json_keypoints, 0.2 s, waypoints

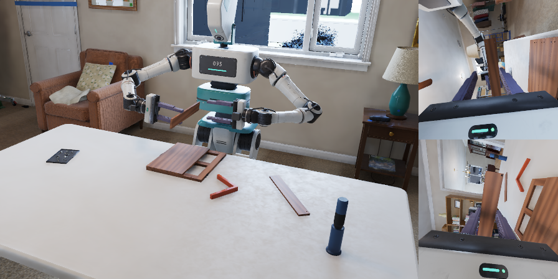R 495 -33 228, -4 99 -11, 2 -11 -99, 44. L 390 68 245, 3 -100 0, 0 0 -100, 66. Base. Camera 1923 715 767, -86 -36 -37, -40 92 3
{"right": {"points": [500.2, -151.7, 241.7, 494.7, -29.0, 259.8, 496.0, -36.2, 196.4]}, "left": {"points": [387.0, 188.3, 245.2, 390.2, 68.4, 202.2, 390.1, 68.3, 287.8]}, "base": [0.0, 0.0, 0.000]}

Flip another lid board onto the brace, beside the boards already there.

{"right": {"points": [491.7, -127.7, 243.0, 488.8, -7.3, 266.3, 488.8, -8.2, 215.5]}, "left": {"points": [387.0, 188.1, 245.1, 390.2, 68.2, 202.2, 390.1, 68.1, 287.8]}}
